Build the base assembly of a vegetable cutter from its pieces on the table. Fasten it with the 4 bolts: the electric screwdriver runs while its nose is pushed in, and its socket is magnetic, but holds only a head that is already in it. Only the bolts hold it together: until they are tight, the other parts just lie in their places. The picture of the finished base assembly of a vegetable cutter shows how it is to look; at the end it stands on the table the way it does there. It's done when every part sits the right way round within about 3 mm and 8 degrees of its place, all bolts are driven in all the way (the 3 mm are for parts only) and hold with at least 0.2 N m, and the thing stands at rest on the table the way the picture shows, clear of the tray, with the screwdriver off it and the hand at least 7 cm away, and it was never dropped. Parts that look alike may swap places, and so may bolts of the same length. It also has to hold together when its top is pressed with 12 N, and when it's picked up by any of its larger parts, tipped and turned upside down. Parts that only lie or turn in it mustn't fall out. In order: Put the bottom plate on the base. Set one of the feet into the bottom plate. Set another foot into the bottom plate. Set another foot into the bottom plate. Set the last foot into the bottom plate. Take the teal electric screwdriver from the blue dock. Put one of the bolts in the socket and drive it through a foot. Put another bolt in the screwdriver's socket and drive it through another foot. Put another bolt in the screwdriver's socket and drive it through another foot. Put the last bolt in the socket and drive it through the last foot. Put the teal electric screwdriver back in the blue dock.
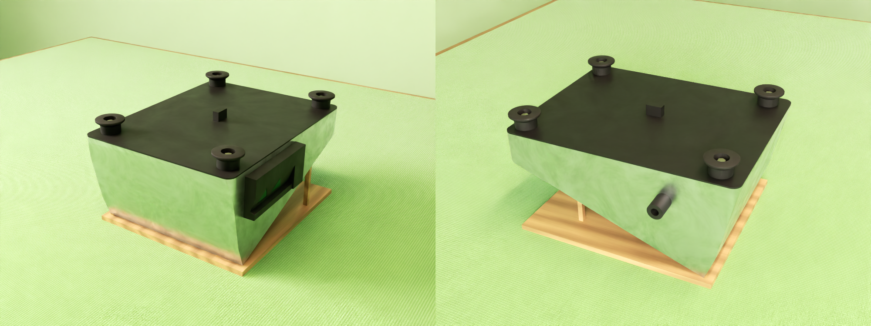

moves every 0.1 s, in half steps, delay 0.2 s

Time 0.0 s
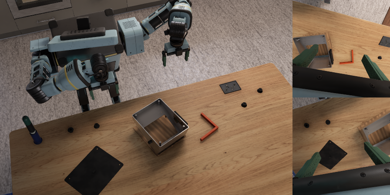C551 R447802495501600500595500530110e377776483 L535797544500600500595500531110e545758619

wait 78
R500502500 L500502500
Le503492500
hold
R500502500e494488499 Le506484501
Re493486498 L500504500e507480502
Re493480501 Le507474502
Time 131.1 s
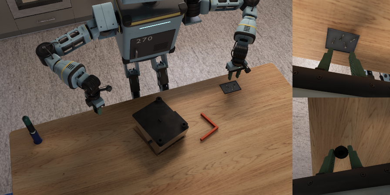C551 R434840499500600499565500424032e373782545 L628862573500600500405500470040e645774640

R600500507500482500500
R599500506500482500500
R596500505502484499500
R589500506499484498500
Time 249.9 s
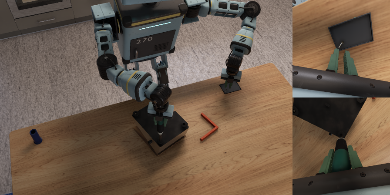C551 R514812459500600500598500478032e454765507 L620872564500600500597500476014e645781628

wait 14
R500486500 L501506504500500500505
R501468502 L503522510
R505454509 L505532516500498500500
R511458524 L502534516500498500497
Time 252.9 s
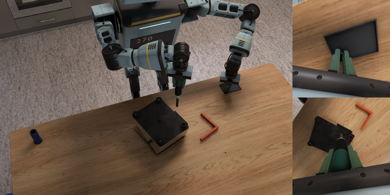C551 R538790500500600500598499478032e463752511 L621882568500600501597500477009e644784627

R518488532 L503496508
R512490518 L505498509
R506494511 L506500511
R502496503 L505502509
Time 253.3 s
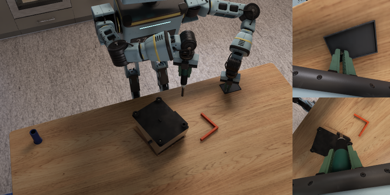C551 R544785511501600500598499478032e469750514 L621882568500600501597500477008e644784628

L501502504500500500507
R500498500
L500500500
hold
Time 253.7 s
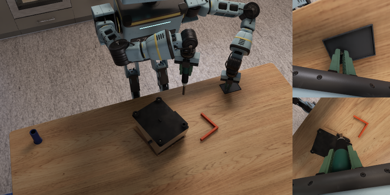C551 R545785513501600500598499478032e470749514 L622882570500600501597500477010e645783629

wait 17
L500494500
L500482500500502500500
L498470497500508500503
L494466492500516500500
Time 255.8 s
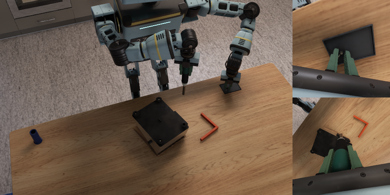C551 R545785513501600500598499478032e470749514 L622881570500600501597500477015e645783629

L490472487498518501495e502486493
Re498492501 L487482487498514501500e504474479
L494488492500510500500e505462471
L503488498500508500500e503454472
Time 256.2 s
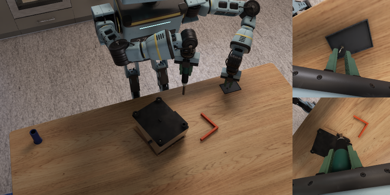C551 R545785513501600500598499478032e470749514 L621875568500600500595500468018e645781630

L503490500500506500500e500458474
L502490499500504500500e499464476
hold
L500500500502502499500
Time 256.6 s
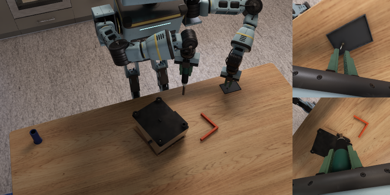C551 R545785513501600500598499478032e470749514 L620873567500600500592500462014e645772624

hold
hold
hold
hold
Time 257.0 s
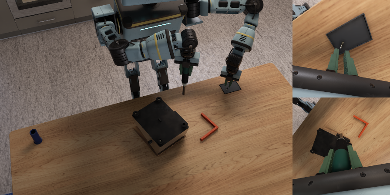C551 R545785513501600500598499478032e470749514 L620872567500600500592500460014e645770622

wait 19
L500504500500498500496
L500518500500492500500
L502534499500488500500e498522491
L502536499500490500500
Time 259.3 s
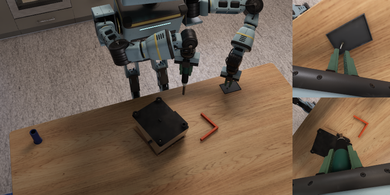C551 R545785513501600500598499478032e470749514 L620874567500600501593500463009e645770621

L500532500500492500500e498524494
L500526500
L502518499
L500514497e500514500
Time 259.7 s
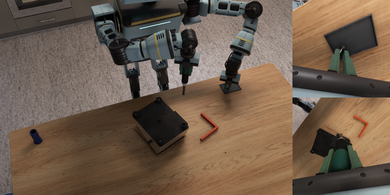C551 R545785513501600500598499478032e470748515 L620880567500600501595500468009e645774619

L498512501500498500500
hold
hold
hold
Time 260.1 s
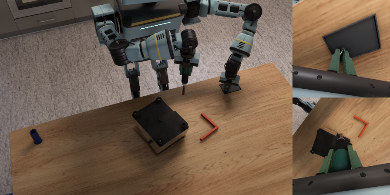C551 R545785513501600500598499478032e470749514 L620883567500600501595500469009e645778619

hold
hold
hold
L500500500500500500491
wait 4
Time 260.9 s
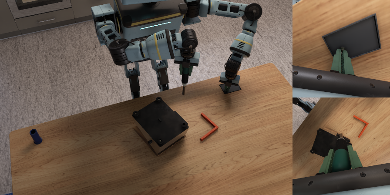C551 R545785513501600500598499478032e470748515 L620883567500600501595500469003e645777619

hold
hold
hold
hold
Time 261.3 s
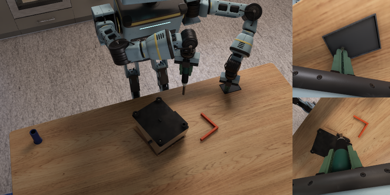C551 R545785513501600500598499478032e470748515 L620883567500600501595500469003e645777619

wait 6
L500490500
L496468498498498501500e502500529
L483452488496488508500
L462452474496468521500
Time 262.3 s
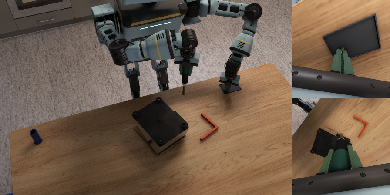C551 R545785513501600500598499478032e470748515 L620882567500600501595500469003e645777620

L442456459496452531500
L430460451497444538500
L426462449501442543500
L425464447505442545500
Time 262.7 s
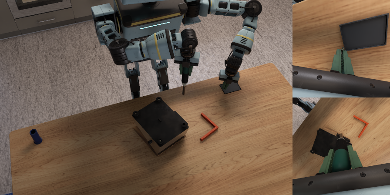C551 R545785513501600500598499478032e470748515 L613872562487599497599513490003e645776623

L425464447508442545500
L426462449512444547500
L426460449516448549500e498506471
L427460450520450548500
